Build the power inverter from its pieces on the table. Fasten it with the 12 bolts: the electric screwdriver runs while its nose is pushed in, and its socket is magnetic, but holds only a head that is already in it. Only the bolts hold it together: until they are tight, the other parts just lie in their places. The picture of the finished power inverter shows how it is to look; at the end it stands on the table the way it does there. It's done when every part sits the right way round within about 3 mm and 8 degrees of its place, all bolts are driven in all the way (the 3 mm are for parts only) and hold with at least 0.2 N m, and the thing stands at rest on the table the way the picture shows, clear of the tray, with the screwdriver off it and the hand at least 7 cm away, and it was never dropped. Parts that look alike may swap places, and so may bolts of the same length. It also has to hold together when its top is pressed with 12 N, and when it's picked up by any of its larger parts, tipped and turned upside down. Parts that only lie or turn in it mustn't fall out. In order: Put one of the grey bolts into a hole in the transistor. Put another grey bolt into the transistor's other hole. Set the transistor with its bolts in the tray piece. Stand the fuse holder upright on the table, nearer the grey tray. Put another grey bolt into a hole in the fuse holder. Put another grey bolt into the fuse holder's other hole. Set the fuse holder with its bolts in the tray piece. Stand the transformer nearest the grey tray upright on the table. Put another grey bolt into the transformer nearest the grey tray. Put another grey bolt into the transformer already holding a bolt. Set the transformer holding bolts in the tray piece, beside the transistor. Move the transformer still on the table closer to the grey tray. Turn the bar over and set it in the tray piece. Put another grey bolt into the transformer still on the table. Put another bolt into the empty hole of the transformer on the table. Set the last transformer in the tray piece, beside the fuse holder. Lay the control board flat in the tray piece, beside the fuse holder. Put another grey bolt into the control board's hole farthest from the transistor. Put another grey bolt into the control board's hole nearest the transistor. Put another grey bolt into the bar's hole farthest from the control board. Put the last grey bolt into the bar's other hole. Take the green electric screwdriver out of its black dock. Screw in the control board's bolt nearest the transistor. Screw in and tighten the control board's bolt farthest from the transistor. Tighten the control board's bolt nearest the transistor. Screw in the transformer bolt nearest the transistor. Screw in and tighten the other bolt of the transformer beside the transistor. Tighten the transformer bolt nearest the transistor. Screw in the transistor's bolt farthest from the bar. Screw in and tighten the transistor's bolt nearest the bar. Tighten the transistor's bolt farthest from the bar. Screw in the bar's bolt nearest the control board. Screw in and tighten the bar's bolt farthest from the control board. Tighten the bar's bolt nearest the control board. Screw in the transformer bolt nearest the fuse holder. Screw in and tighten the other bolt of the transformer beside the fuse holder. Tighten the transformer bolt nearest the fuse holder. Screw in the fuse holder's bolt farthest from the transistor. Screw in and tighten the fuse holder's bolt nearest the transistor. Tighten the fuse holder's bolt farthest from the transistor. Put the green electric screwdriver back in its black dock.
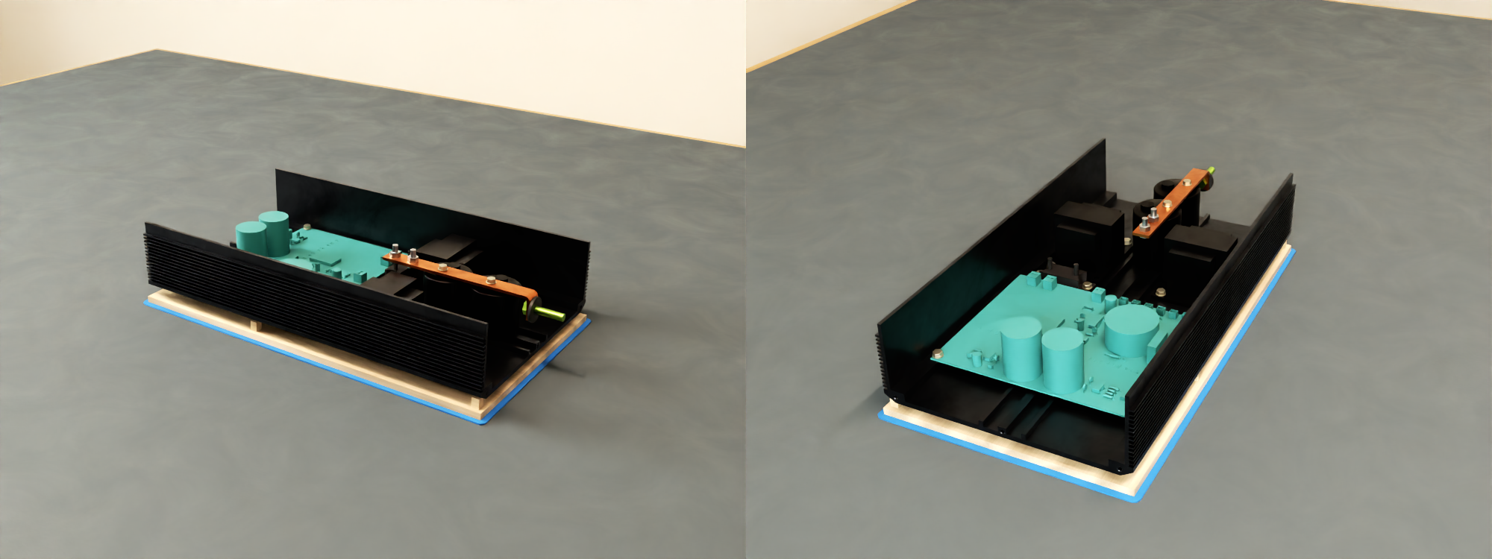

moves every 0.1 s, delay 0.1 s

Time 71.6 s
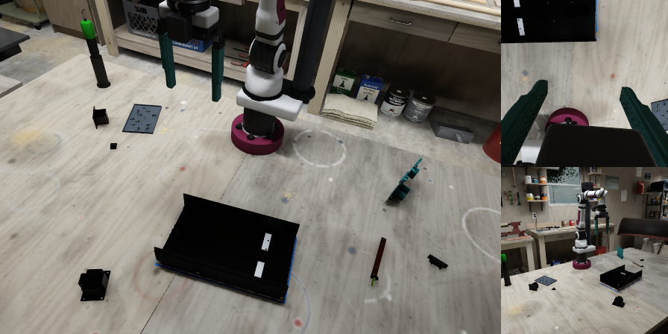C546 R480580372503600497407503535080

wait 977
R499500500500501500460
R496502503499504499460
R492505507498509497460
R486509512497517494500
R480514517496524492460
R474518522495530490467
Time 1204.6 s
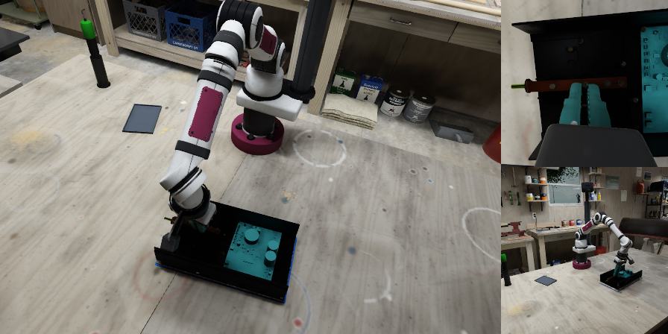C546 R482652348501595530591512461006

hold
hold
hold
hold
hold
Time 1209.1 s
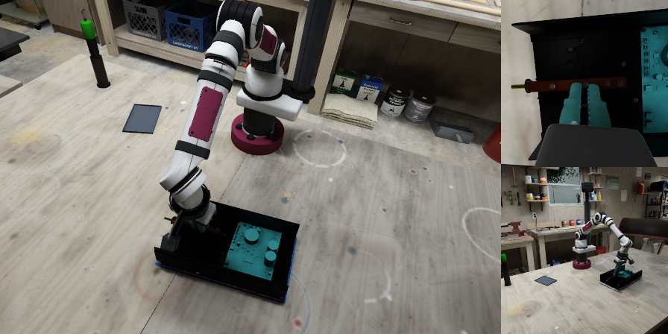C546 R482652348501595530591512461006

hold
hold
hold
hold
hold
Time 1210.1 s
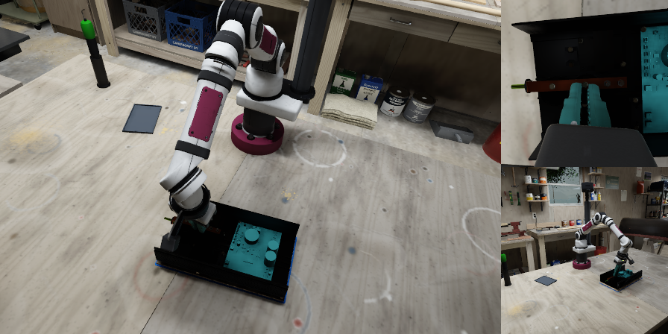C546 R482652348501595530591512461006

hold
hold
hold
hold
hold
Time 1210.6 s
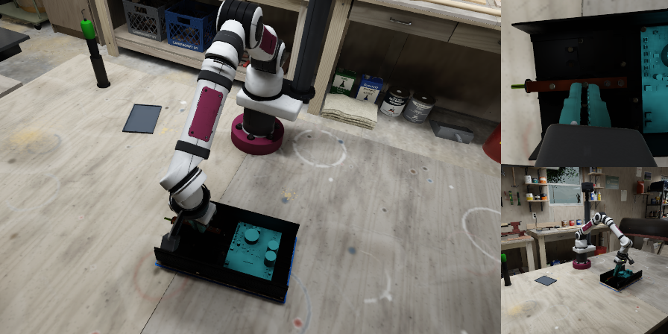C546 R482652348501595530591512461006

hold
hold
hold
hold
hold
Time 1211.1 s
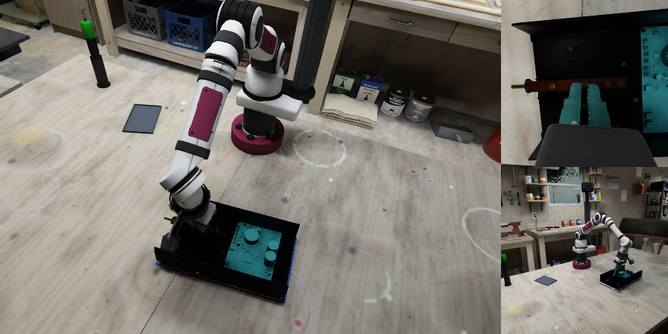C546 R482652348501595530591512461006

hold
hold
R500500500500500500515
R500500500500500500504
hold
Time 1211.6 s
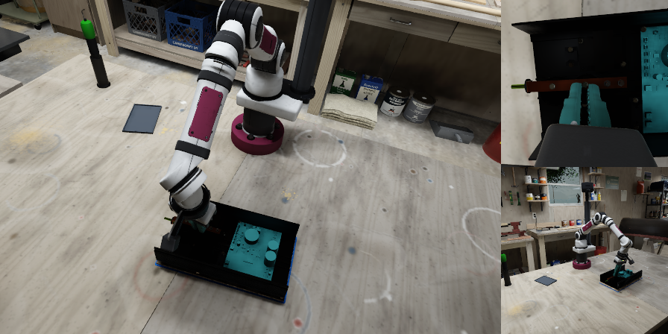C546 R482652348501595530591512461016

hold
hold
hold
hold
hold
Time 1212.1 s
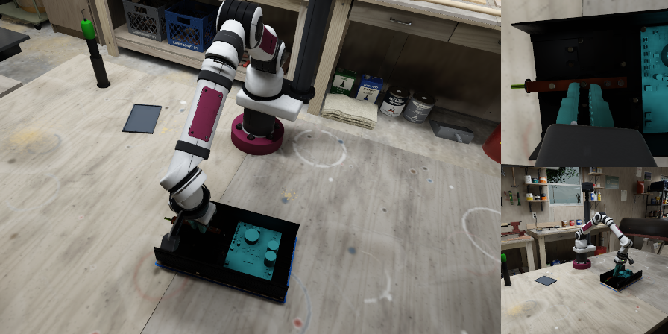C546 R482652348501595530591512461010

hold
hold
hold
hold
hold
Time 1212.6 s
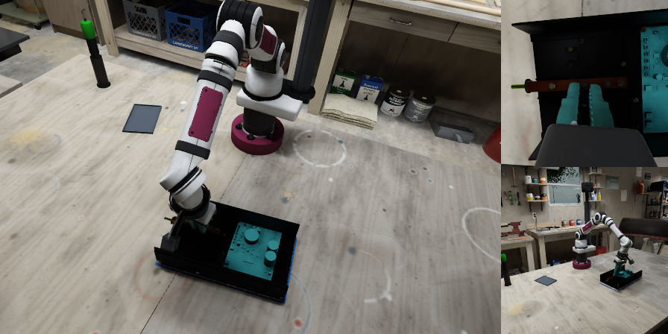C546 R482652348501595530591512461010

hold
hold
hold
hold
hold
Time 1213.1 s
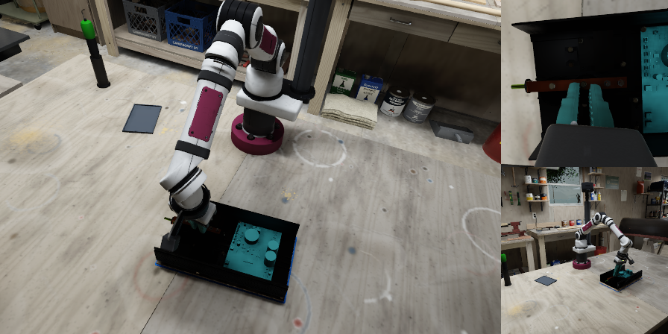C546 R482652348501595530591512461010

hold
hold
hold
hold
hold
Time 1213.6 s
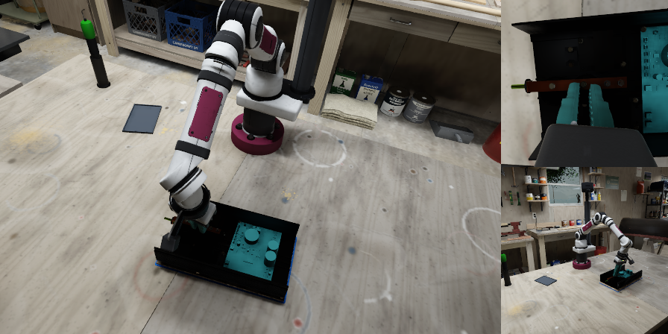C546 R482652348501595530591512461010

hold
hold
hold
hold
hold
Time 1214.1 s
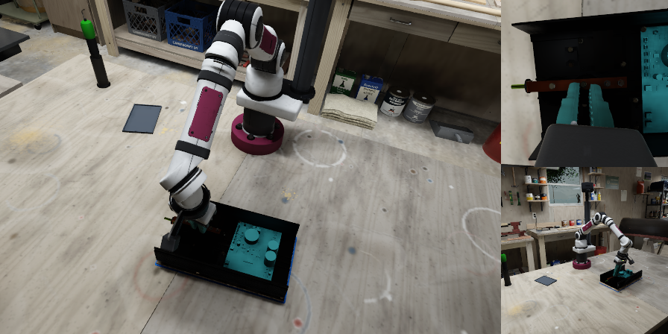C546 R482652348501595530591512461010

hold
hold
hold
hold
hold
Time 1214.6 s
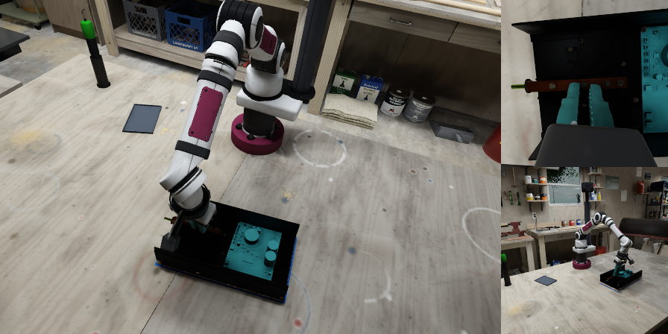C546 R482652348501595530591512461010

hold
hold
hold
hold
hold
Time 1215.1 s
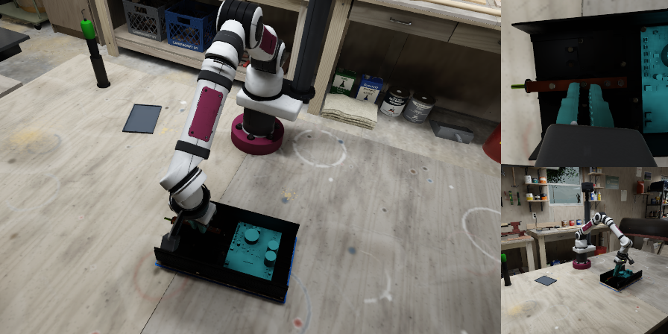C546 R482652348501595530591512461010

hold
hold
hold
hold
hold
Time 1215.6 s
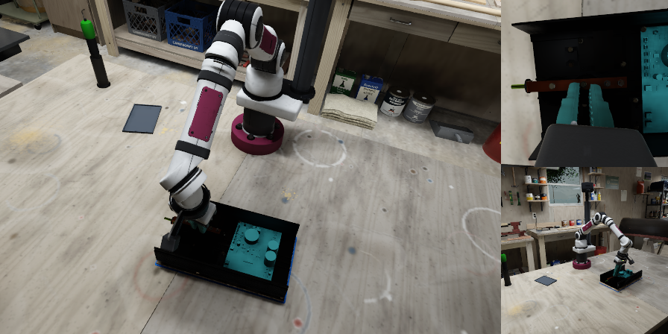C546 R482652348501595530591512461010

hold
hold
hold
hold
hold
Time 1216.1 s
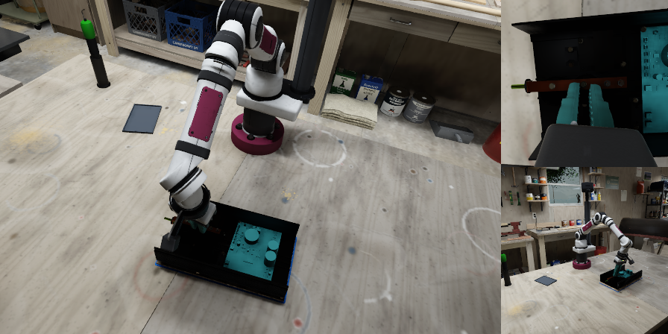C546 R482652348501595530591512461010

hold
hold
hold
hold
hold
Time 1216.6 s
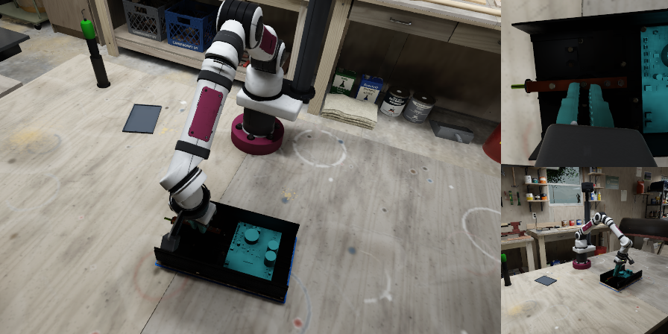C546 R482652348501595530591512461010

hold
hold
hold
hold
hold
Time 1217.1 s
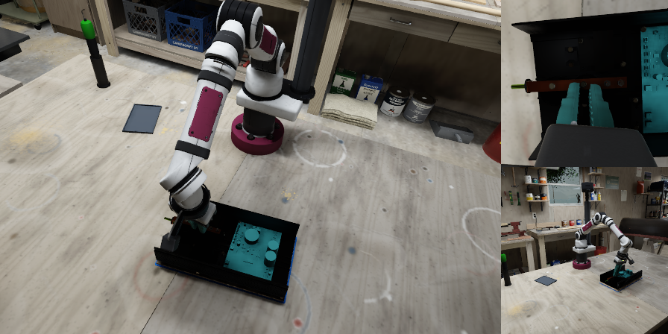C546 R482652348501595530591512461010

hold
hold
hold
hold
hold
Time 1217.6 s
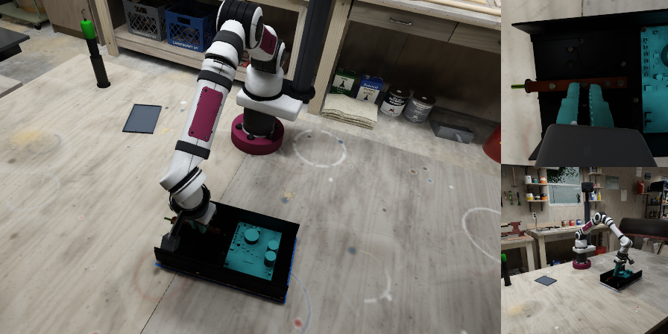C546 R482652348501595530591512461010

hold
hold
hold
hold
hold
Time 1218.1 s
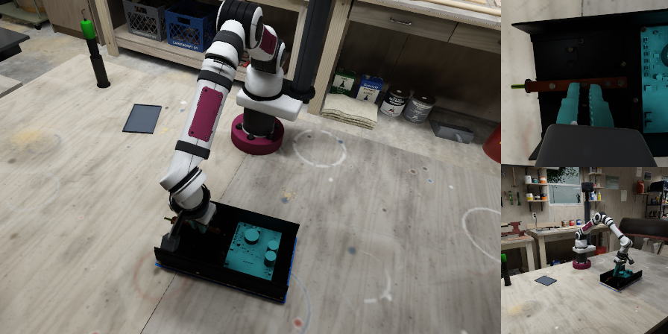C546 R482652348501595530591512461010

hold
hold
hold
hold
hold
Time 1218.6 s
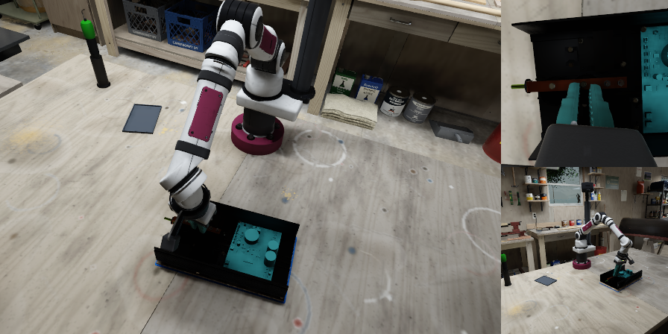C546 R482652348501595530591512461010

hold
hold
hold
hold
hold
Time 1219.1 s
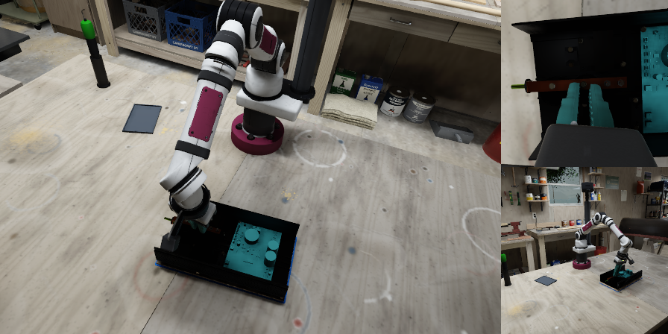C546 R482652348501595530591512461010

hold
hold
hold
hold
hold
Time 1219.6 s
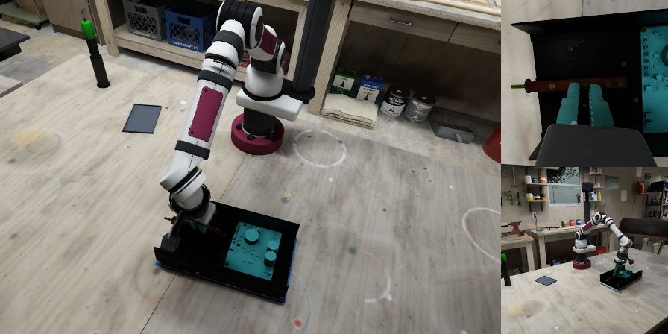C546 R482652348501595530591512461010

hold
hold
hold
hold
hold
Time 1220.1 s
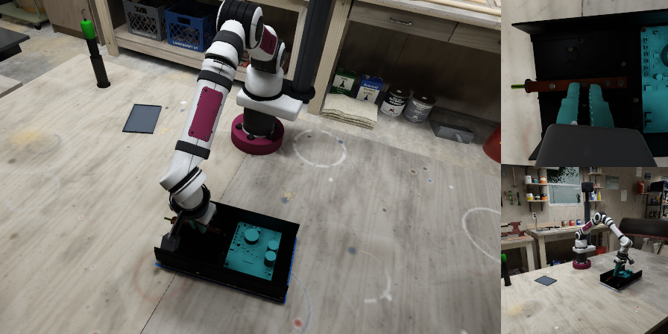C546 R482652348501595530591512461010

hold
hold
hold
hold
hold
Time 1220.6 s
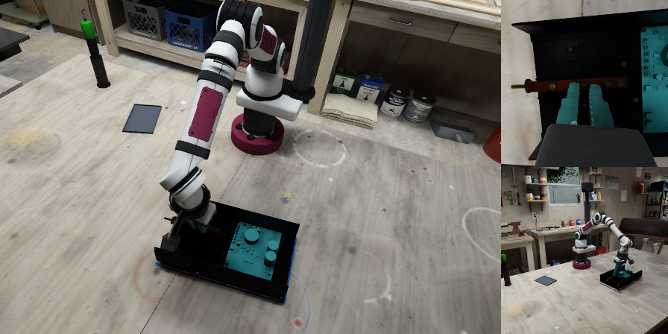C546 R482652348501595530591512461010

hold
hold
hold
hold
hold
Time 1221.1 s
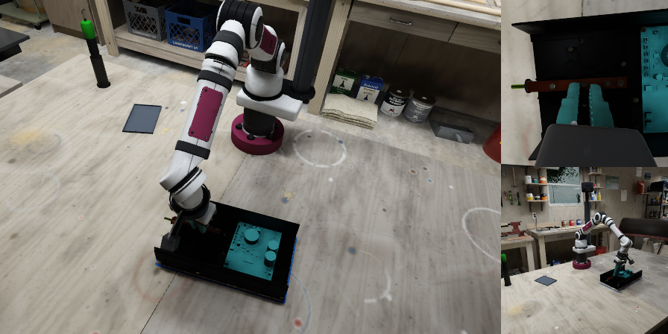C546 R482652348501595530591512461010

hold
hold
hold
hold
hold
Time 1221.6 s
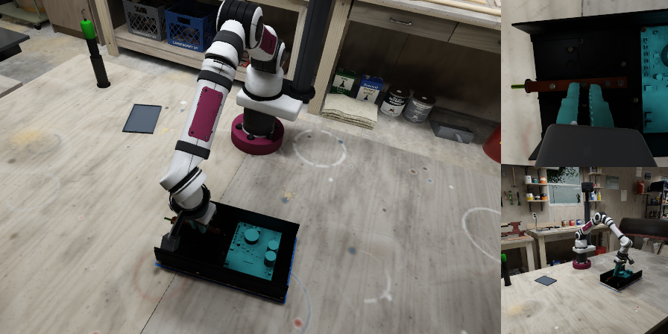C546 R482652348501595530591512461010

hold
hold
hold
hold
hold
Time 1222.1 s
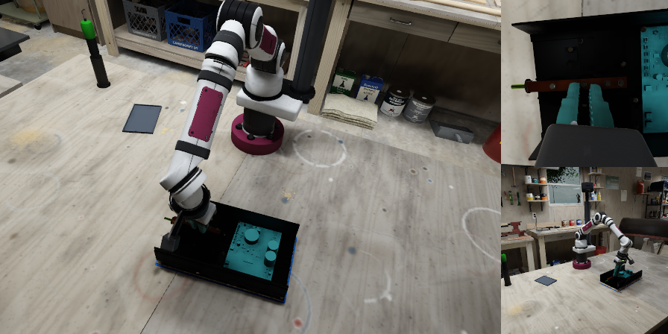C546 R482652348501595530591512461010

hold
hold
hold
hold
hold
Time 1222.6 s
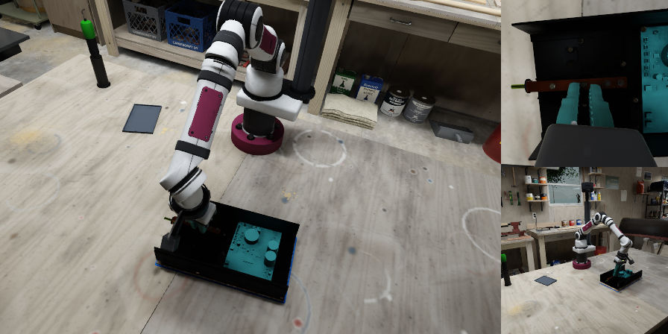C546 R482652348501595530591512461010

hold
hold
hold
hold
hold
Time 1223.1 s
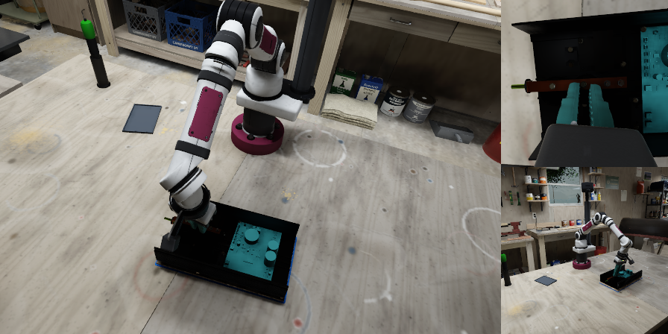C546 R482652348501595530591512461010

hold
hold
hold
hold
hold
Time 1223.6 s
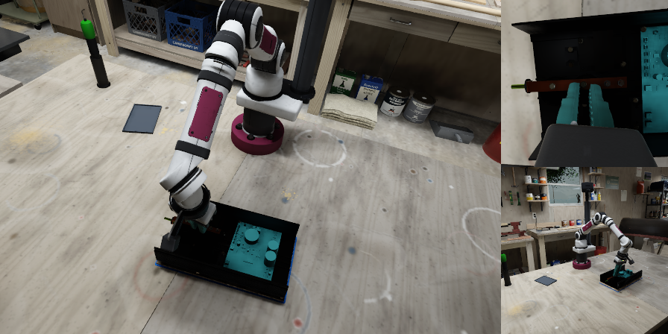C546 R482652348501595530591512461010

hold
hold
hold
hold
hold
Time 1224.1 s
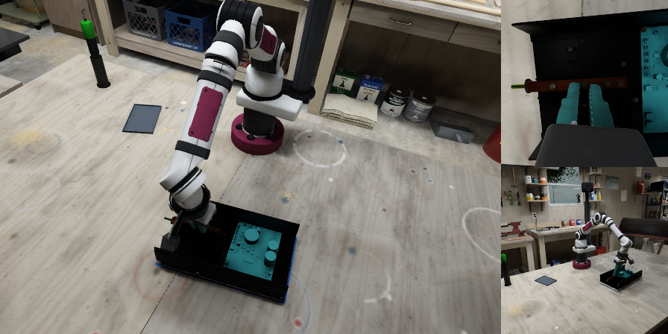C546 R482652348501595530591512461010

hold
hold
hold
hold
hold
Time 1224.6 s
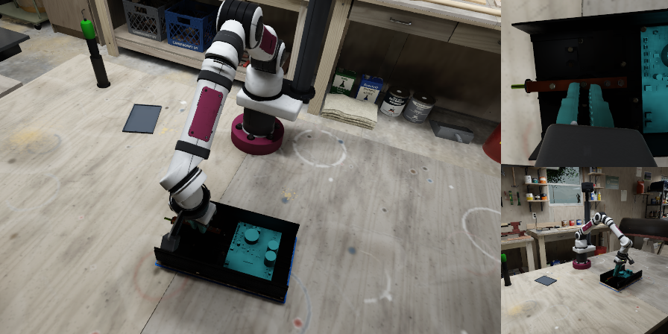C546 R482652348501595530591512461010

hold
hold
hold
hold
hold
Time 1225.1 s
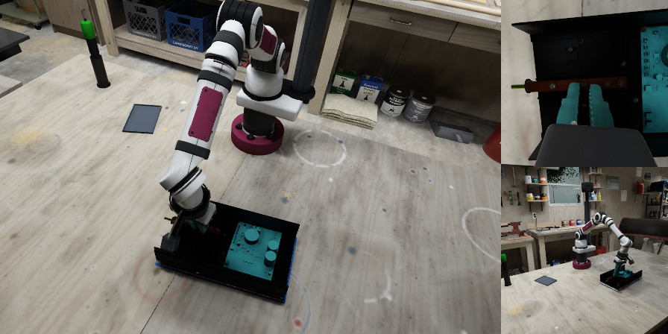C546 R482652348501595530591512461010

hold
hold
hold
hold
hold
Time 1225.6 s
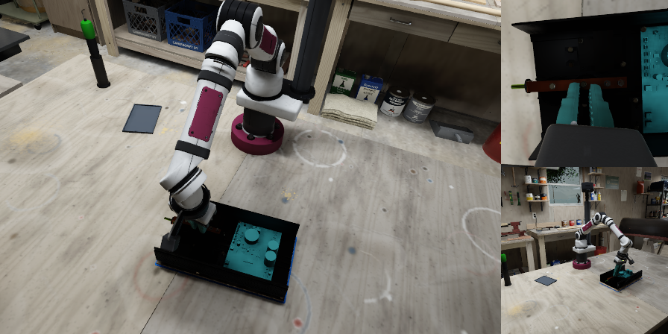C546 R482652348501595530591512461010

hold
hold
hold
hold
hold
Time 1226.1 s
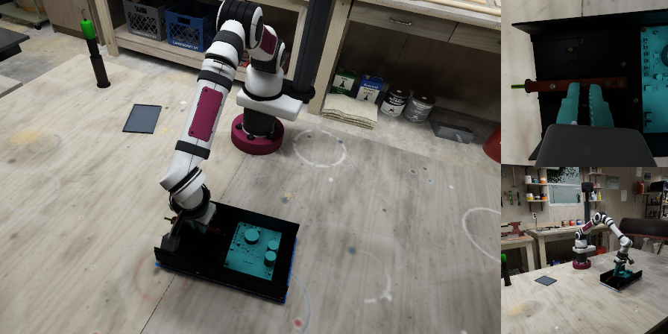C546 R482652348501595530591512461010

hold
hold
hold
hold
hold
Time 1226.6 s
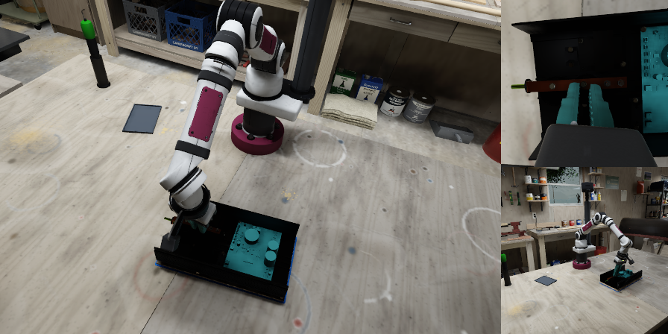C546 R482652348501595530591512461010

hold
hold
hold
hold
hold
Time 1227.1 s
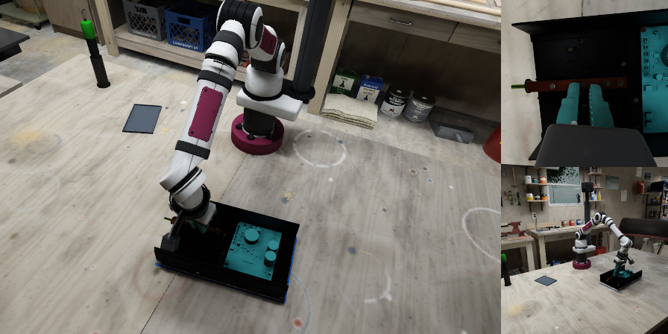C546 R482652348501595530591512461010

hold
hold
hold
hold
hold
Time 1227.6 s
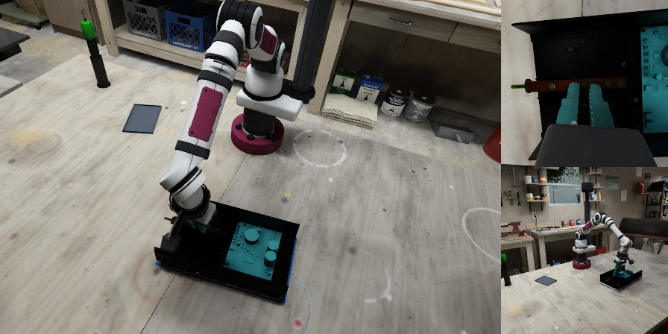C546 R482652348501595530591512461010

hold
hold
hold
hold
hold
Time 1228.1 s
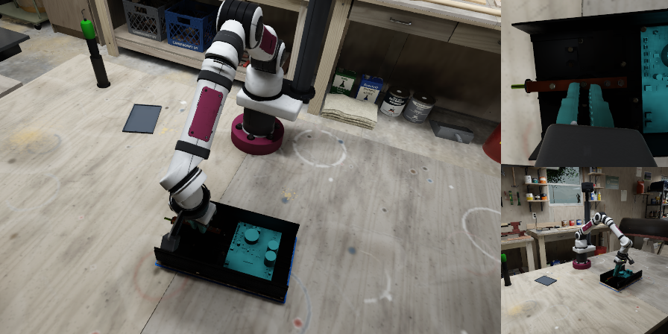C546 R482652348501595530591512461010

hold
hold
hold
hold
hold
